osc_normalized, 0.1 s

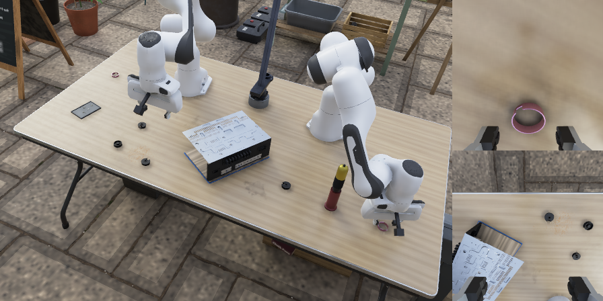R 640 -171 316, 0 0 -100, 0 -100 0, 80. L 502 693 33, 0 0 -100, 41 -91 0, 56. Camera 1611 505 1215, -68 -28 -68, -42 91 5

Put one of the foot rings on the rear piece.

[0.000, 0.000, 0.000, 0.000, 0.000, 0.000, -1.00, 0.000, -0.001, -0.010, 0.000, 0.001, -0.035, -0.40]
